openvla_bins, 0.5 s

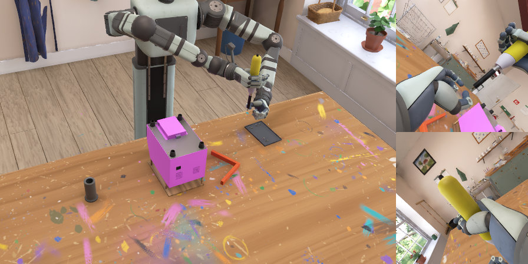R 245 -199 1589, 100 -1 6, 5 63 -77, 0, tips 12 46 97, 18 40 104, 4 34 101, -10 36 100. L 200 -82 1693, -78 16 -61, -58 -54 61, 6, tips 15 -26 90, 15 -53 91, 6 -37 62, -8 -34 55. Base. Camera 1218, 7 -77 -63

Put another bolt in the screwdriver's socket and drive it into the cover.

128 128 128 128 128 128 1 128 128 128 128 128 128 128 128 128 128 128 128 129 128 129 128 128 128 18 128 128 128 128 128 128 128 128 128 128 128 128 128 128 128
